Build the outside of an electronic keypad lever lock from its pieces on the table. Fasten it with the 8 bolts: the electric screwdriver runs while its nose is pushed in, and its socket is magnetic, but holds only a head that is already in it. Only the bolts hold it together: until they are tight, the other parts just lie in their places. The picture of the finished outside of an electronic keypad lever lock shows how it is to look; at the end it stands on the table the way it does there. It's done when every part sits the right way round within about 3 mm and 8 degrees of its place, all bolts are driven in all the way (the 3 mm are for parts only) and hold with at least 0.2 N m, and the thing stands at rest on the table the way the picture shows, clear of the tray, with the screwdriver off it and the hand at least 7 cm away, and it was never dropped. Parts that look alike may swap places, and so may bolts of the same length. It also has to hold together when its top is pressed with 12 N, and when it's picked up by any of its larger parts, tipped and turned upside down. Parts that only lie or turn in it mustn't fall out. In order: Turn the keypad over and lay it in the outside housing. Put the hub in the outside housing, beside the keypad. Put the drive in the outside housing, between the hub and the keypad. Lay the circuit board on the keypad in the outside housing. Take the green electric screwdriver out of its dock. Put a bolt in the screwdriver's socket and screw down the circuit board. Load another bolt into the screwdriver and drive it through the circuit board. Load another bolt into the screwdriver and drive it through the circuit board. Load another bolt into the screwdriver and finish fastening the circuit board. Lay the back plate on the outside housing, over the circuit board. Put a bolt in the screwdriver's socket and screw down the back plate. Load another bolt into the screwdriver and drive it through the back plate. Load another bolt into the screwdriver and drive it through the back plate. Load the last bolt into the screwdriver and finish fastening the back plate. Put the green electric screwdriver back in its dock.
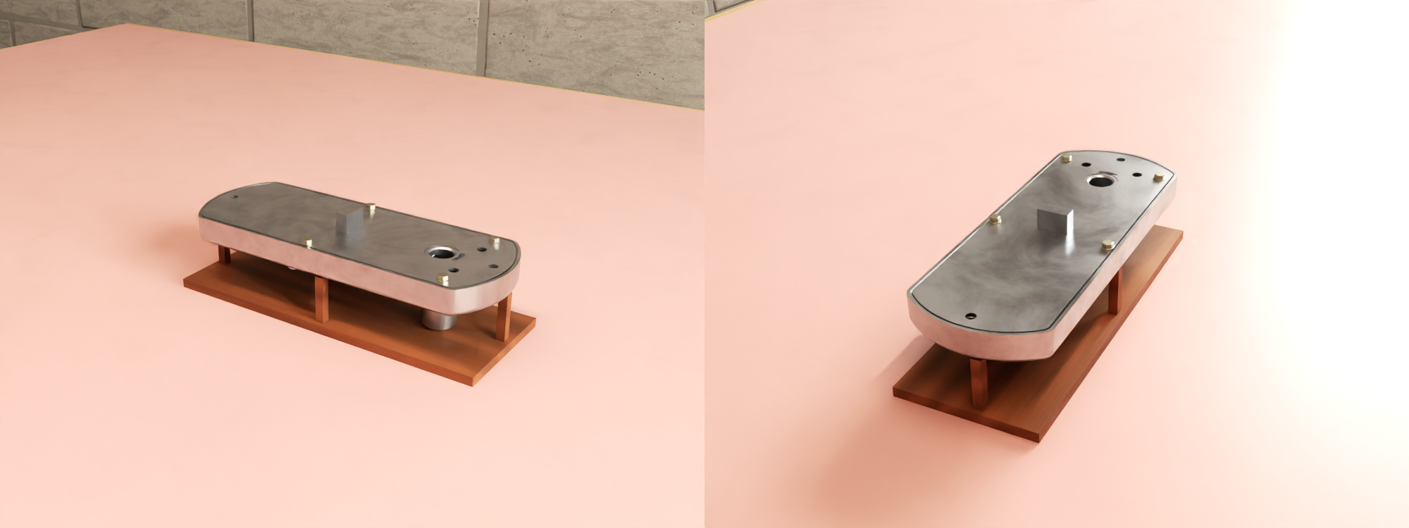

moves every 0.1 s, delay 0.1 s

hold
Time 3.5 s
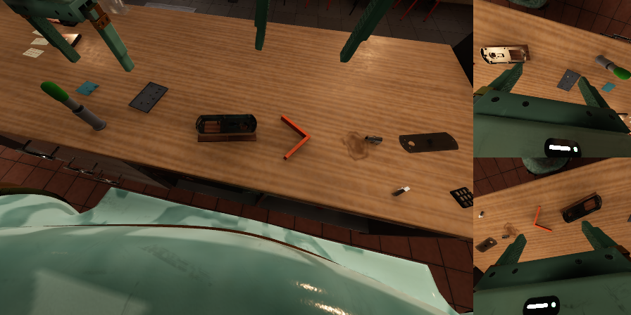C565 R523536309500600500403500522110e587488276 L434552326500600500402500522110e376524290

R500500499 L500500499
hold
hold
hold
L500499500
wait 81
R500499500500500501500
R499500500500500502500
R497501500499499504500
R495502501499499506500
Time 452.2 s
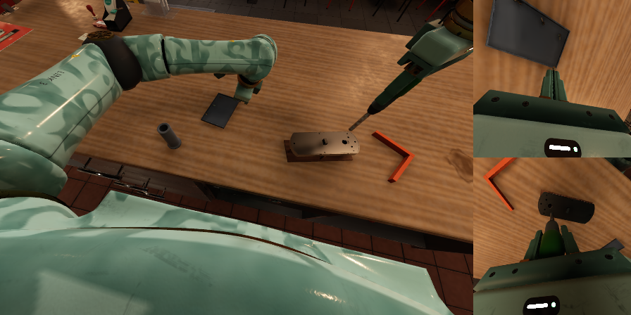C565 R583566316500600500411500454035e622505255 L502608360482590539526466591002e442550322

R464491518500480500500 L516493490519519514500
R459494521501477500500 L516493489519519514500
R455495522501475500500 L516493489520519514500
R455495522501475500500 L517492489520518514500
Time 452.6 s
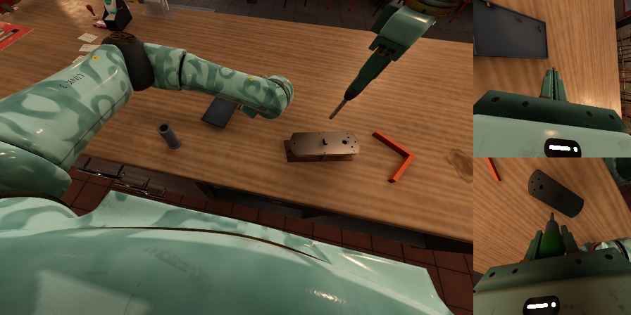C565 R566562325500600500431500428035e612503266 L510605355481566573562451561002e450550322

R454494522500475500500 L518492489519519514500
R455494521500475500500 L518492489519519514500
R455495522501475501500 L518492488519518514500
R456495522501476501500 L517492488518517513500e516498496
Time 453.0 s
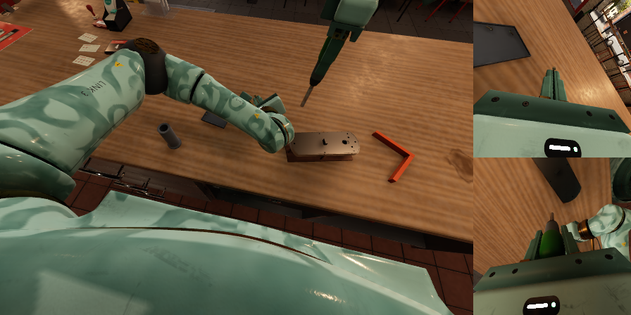C565 R546560335500600499463499407035e597504280 L518601351494538592585454525002e458551320

R458496521501477500500 L514493490514514510500
R462499519501481500500 L509494493510510507500
R469502516501487500500 L505495495506505504500
R479504511501493500500 L502496498502502502500
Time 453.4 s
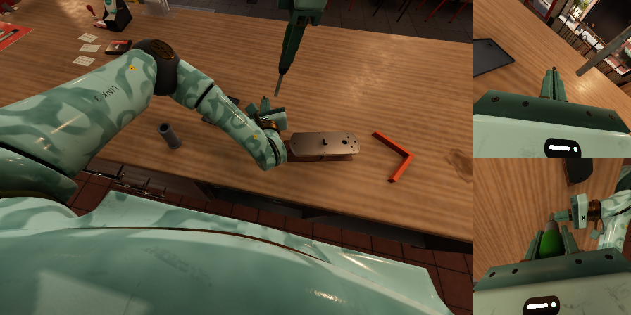C565 R530559343500600499492499400035e579509290 L524599347507521598593464501002e463550319

R488504506501497500500 L501498499
R494503503
L500499499
R500500500
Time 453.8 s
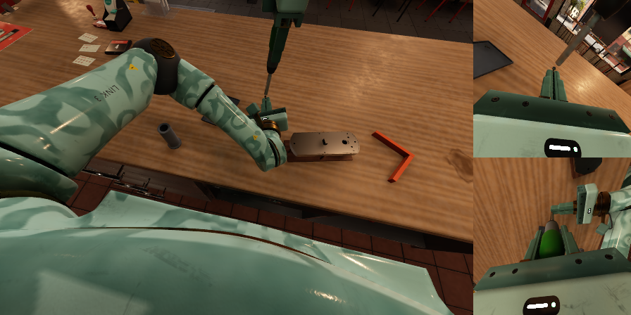C565 R523562347500600500499500400035e571511293 L524598347509519598594465498002e463550319

hold
R500499499
hold
hold
hold
hold
hold
hold
L500499499
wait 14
R500499499
R501500499
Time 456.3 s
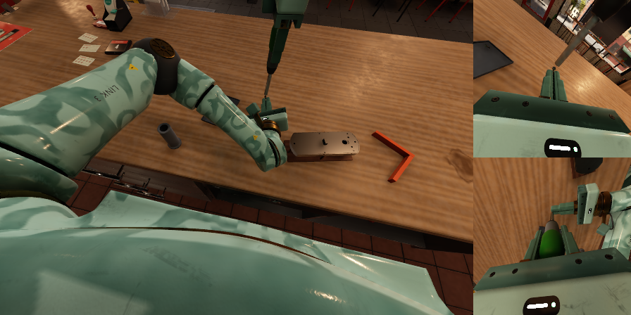C565 R523562347500600500499500400035e571512293 L524598347509519598594465499002e463550319

R501502499
R501502499
R500502499
R500502499
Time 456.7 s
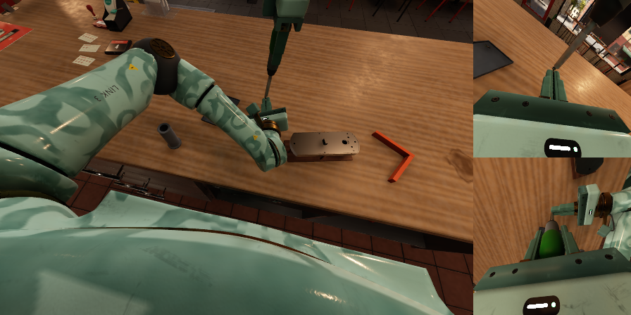C565 R524563347500600500499500400035e572512293 L524598347509519598594465499002e463550319

R500501499
R499500499
R498500499
R498500499 L499498499501500500500
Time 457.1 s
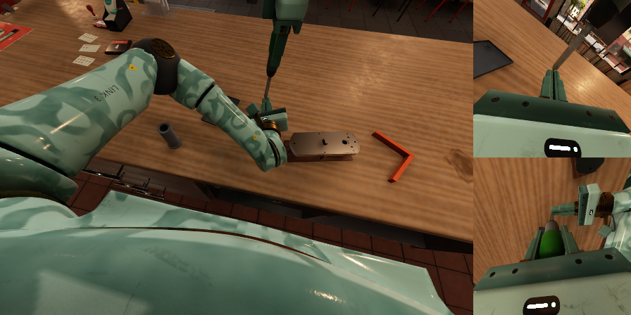C565 R523564347499600500499500400035e572513293 L524598347509519598594465499002e463550319

R498499499 L499498499501500501500
L499499500501500507500
L499499500501500513500
L498499499501500515500
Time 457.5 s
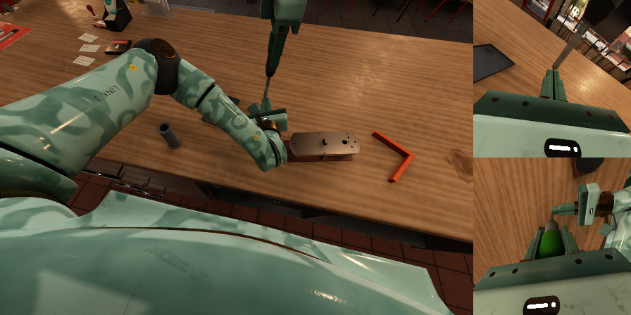C565 R523564347500600500499500400035e572513293 L524598347507519598596473498002e464550319

R499499499500498501500 L498499499501500515500e507493499
R500500499500489501500 L498499500500500515500
R500499499500477501500 L498499499500500513500
R500500500500468501500e502507502 L499499499501500507500
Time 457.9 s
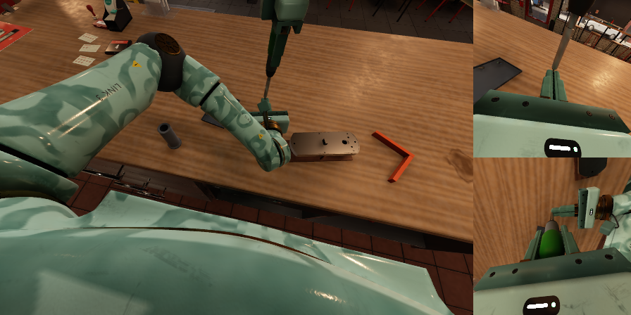C565 R523564347500600500506500400035e572513293 L523598347503520598600493499002e466547318

R500500500500463500500
R500499500500460500500
R500499499500461501500
R500500499500470500500
